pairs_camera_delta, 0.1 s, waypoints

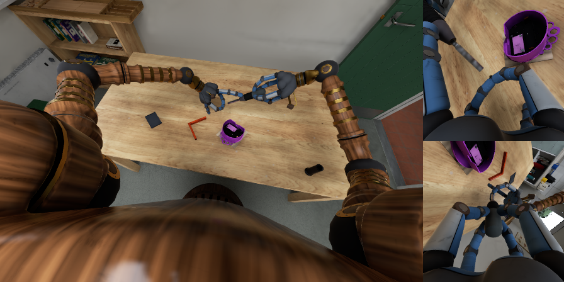R 240 -250 742, -80 11 59, -50 -68 -54, 30, tips 0 -26 178, 25 -1 177, 0 24 178, -25 0 178. L 77 -219 874, 73 40 54, -18 89 -42, 0, tips 0 8 163, 136 0 165, 1 -8 163, -135 0 166. Base. Camera 831, 0 -43 -90

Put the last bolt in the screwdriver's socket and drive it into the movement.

R: position x=+0 y=-1 z=-1 rotation rx=-0.5 ry=-0.2 rz=+0.4 grip=-14 thumb thumb_x=+2 thumb_y=+20 thumb_z=-11 index index_x=-27 index_y=+0 index_z=-16 middle middle_x=+0 middle_y=-27 middle_z=-17 ring ring_x=+29 ring_y=-1 ring_z=-18 | L: position x=+4 y=-2 z=-3 rotation rx=+0.3 ry=+0.0 rz=+0.8 thumb thumb_x=+0 thumb_y=-1 thumb_z=-1 index index_x=+0 index_y=+0 index_z=+0 middle middle_x=+0 middle_y=+2 middle_z=-1 ring ring_x=+0 ring_y=+0 ring_z=+0 | base forward=+0 left=+0 turn_left=+0.0
